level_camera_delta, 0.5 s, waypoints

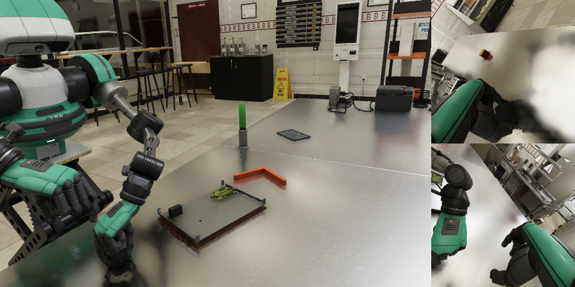R -269 293 479, 17 99 1, 98 -17 5, 30, tips 16 15 125, 15 77 125, 6 44 74, -10 40 66, -22 39 59. L -256 466 592, 7 99 -10, 81 0 58, 18, tips 15 -24 124, 14 -69 125, 6 -45 63, -10 -43 56, -21 -41 51. Base. Camera 484, -2 32 95, 100 6 0

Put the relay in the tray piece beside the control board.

R550489550507501510493t500507499i500494500m500500499r500501499l500500500 L501480501500499498485t502480495i503520494m500500501r500501500l500500500 B500500500
